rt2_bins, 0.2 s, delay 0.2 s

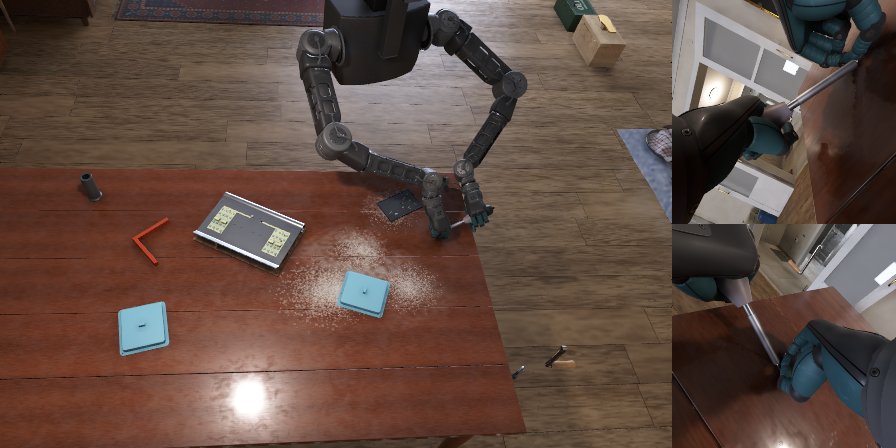R 599 34 -4, 0 0 -100, 100 8 0, 0, tips 16 41 106, 20 50 107, 6 45 64, -10 43 56. L 647 182 24, 65 23 -73, -73 46 -51, 0, tips 36 -63 103, 19 -35 71, 6 -34 71, -9 -30 65. Base. Camera 1374 -792 1419, -53 28 -80, 37 92 8

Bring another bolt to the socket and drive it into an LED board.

0 128 128 128 128 128 128 254 128 128 128 128 128 128 128 128 128 128 128 128 127 128 128 128 128 128 255 128 128 128 128 128 128 128 128 128 128 128 128 128 128 128
